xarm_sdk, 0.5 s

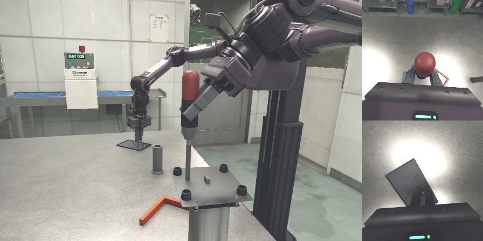R 565 -216 30, 5 -11 -99, -91 -41 0, 9. L 545 545 345, 67 -8 -74, -11 -99 1, 33. Base. Camera 687 989 447, -27 -93 -25, -96 27 3
right.set_servo_cartesian([565.2, -215.6, 30.2, -180.0, -6.6, -65.7])
right.set_gripper_position(73)
left.set_servo_cartesian([545.0, 544.9, 344.5, 179.6, -42.6, -5.9])
left.set_gripper_position(258)
base.move(0.0, 0.0, 0.0)

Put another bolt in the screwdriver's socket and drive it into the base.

right.set_servo_cartesian([565.4, -215.5, 30.2, -180.0, -6.7, -65.7])
right.set_gripper_position(75)
left.set_servo_cartesian([545.7, 545.2, 340.1, 179.7, -42.5, -6.1])
left.set_gripper_position(3)
base.move(-0.1, -0.1, 0.0)
